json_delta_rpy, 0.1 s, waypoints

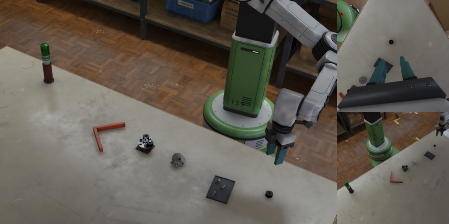R 736 258 210, 0 0 -100, 71 70 0, 40. Base. Camera 2000 317 1349, -73 -26 -63, -36 93 5

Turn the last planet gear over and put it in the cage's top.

{"arm": {"position": {"x": 0.2, "y": 0.1, "z": -31.4}, "rotation": {"roll": -0.1, "pitch": -0.3, "yaw": 0.0}}, "base": {"forward": 0.3, "left": 0.5, "turn_left": 0.0}}
